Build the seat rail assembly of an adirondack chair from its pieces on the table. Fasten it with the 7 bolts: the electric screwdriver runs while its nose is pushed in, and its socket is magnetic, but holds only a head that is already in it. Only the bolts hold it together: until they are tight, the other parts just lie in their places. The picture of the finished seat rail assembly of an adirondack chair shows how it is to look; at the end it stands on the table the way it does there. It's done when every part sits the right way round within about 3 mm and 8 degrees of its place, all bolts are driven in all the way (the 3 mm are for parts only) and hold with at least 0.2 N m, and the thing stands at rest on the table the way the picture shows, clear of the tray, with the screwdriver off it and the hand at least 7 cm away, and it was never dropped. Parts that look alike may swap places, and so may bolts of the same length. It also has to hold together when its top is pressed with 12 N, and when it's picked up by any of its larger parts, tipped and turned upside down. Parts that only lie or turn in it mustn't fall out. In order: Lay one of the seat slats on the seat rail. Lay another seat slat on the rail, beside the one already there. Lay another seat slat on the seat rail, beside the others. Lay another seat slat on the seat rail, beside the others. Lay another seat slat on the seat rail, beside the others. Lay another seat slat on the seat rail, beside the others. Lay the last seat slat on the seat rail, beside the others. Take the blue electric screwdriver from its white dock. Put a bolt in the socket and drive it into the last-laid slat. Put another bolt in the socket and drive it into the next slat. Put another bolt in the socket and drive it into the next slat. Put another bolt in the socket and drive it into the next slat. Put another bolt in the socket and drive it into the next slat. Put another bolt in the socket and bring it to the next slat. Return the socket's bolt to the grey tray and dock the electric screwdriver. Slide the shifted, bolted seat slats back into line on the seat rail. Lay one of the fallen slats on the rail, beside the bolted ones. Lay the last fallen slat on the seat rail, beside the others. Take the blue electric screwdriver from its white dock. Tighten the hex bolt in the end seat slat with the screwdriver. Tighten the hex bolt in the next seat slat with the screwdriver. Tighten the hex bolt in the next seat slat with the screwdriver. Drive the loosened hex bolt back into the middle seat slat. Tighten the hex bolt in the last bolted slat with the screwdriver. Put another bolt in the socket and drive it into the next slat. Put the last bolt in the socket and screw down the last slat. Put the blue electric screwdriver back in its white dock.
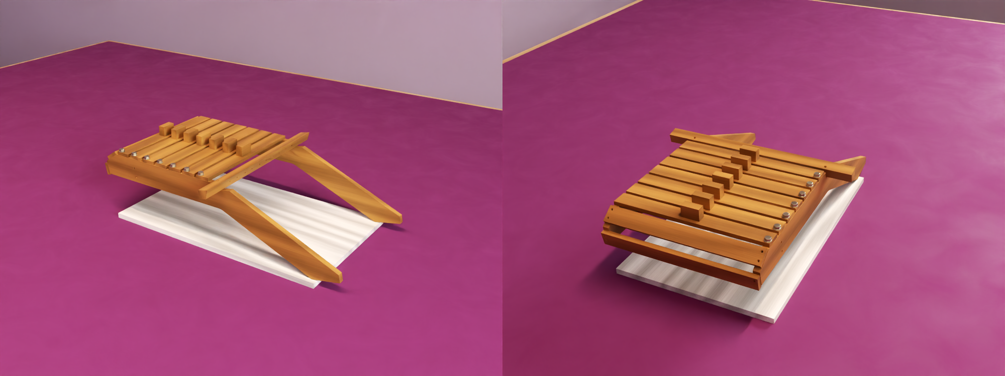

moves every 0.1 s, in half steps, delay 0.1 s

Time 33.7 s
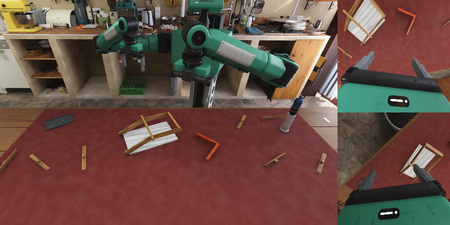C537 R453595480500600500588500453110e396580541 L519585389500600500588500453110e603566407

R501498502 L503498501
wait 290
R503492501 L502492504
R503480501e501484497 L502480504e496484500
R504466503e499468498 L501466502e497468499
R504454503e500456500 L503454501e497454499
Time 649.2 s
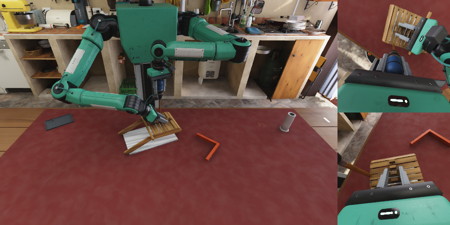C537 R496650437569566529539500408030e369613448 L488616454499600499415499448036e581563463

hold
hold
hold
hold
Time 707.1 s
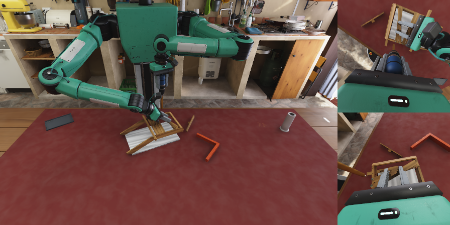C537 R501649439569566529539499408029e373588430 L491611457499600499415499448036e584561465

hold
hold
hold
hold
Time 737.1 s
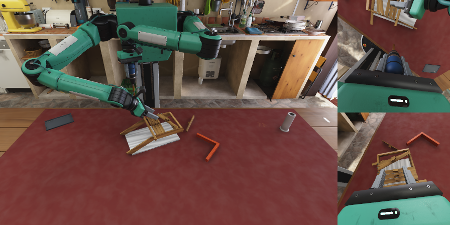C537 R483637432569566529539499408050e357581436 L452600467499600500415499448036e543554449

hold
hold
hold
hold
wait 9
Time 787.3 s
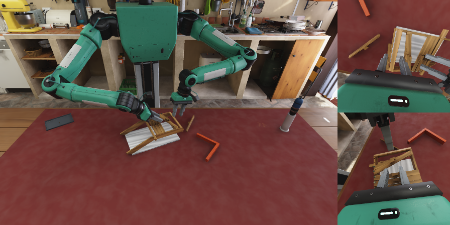C537 R489645434568567529539501408030e363604445 L512647444480597491412478459034e605584492

hold
hold
L498500501
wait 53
R498502501 L498502501
R498506501500502500500 L497508499
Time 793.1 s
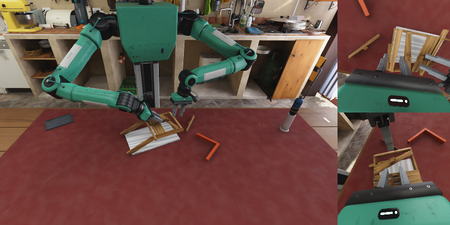C537 R489645434568567529539500408030e363604445 L512648443480597491412478459034e605585492

R497510499 L496518500e493504495
R500514500 L494524501
R501514502 L494524501
R499512503 L495520498
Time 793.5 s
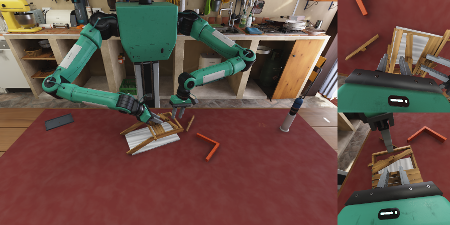C537 R489648433568567528538501407030e363605446 L511652443480597491412478459034e603586492

R499508503 L495516498
R499506503 L496516500
L496516502
L496514502
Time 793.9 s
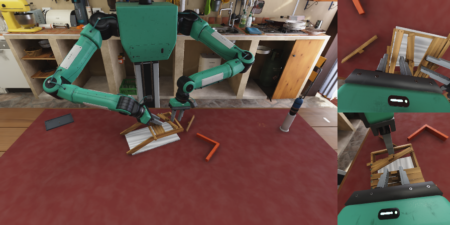C537 R489650433568567528538501407030e363605446 L510656442480597491412478459034e602588491

L496512502
L496512502
hold
L499502503
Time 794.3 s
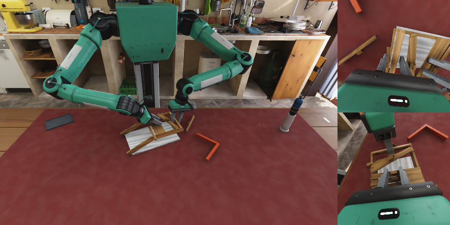C537 R489650433568567528538501407030e363605446 L509659442480597491412478459034e601590491

L501500502500500500492
hold
hold
hold
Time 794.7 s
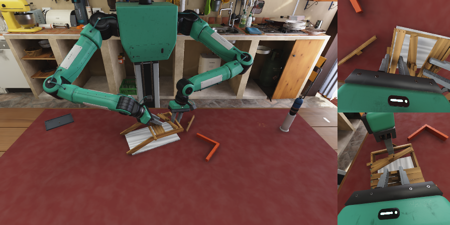C537 R489650433568567528538501407030e363605446 L509659442480597491411478459026e601590491

hold
hold
hold
L499498503499500498503
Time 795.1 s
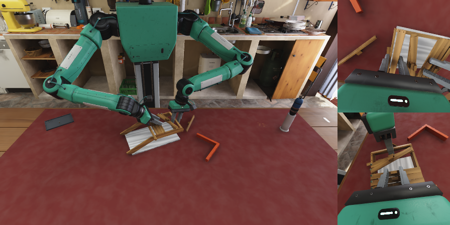C537 R489650433568567528538501407030e363605446 L509659442480597491411478459026e601590491

hold
L498498501498500501496
hold
L501498502
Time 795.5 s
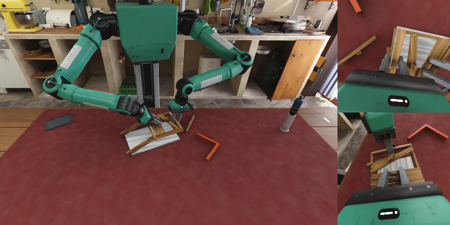C537 R489650433568567528538501407030e363605446 L509659442480597490412477459025e601590491

hold
hold
hold
hold
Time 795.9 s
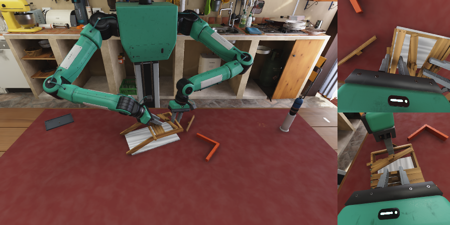C537 R489650433568567528538501407030e363605446 L509659442480597490412477459025e601590491

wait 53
R501498502499500498470
hold
hold
hold
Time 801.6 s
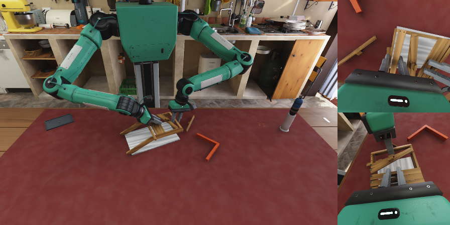C537 R489650433569567528538500407016e363606447 L509659442480597490412477459025e601590492

hold
hold
hold
hold
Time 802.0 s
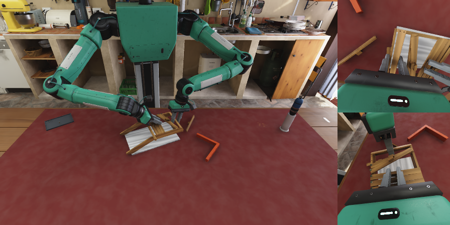C537 R489650433569567528538500407016e363606447 L509659442480597490412477459025e601590492

hold
hold
hold
hold
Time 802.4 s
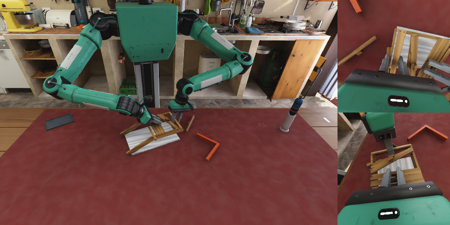C537 R489650433569567528538500407016e363606447 L509659442480597490412477459025e601590492

hold
hold
hold
hold
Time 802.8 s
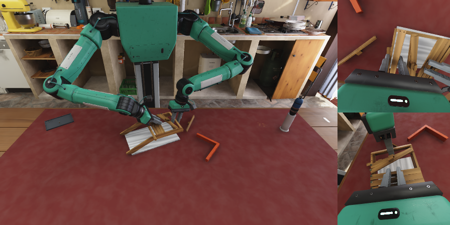C537 R489650433569567528538500407016e363606447 L509659442480597490412477459025e601590492

hold
hold
hold
hold
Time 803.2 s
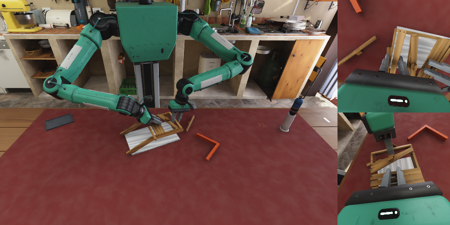C537 R489650433569567528538500407016e363606447 L509659442480597490412477459025e601590492

hold
hold
hold
hold
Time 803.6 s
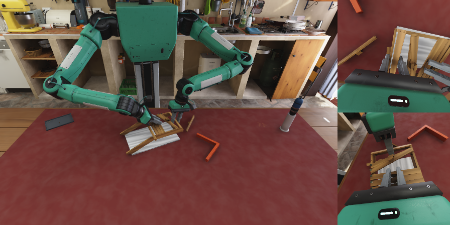C537 R489650433569567528538500407016e363606447 L509659442480597490412477459025e601590492

hold
hold
hold
hold
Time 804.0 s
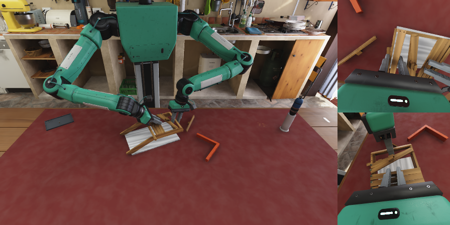C537 R489650433569567528538500407016e363606447 L509659442480597490412477459025e601590492

hold
R501500502
R502500504
R504502503
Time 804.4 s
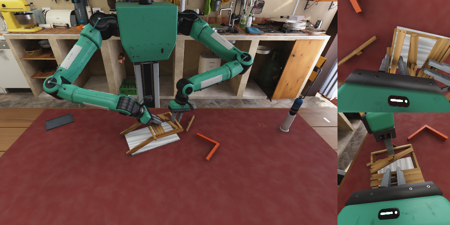C537 R489650433569567528538500407016e363606446 L509659442480597490412477459025e601590491

R504504505
hold
R504504505
hold
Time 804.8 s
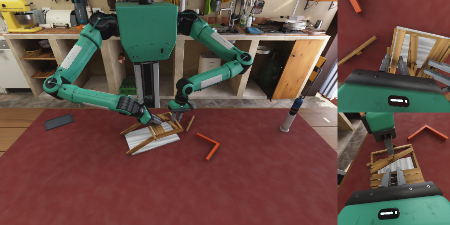C537 R489650433569567529538500408016e364606446 L509659442480597490411477459025e601590491

hold
hold
hold
hold
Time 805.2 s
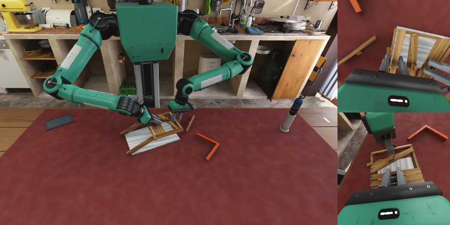C537 R489650433569567529538500408016e364606446 L509659442480597490411477459025e601590491

hold
hold
hold
hold
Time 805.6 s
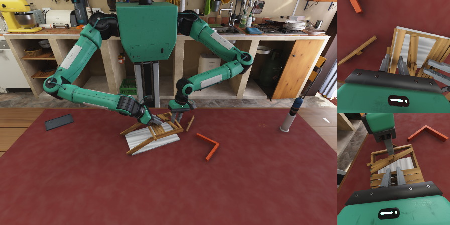C537 R489650433569567529538500408016e364606446 L509659442480597490411477459025e601590491

hold
hold
hold
hold
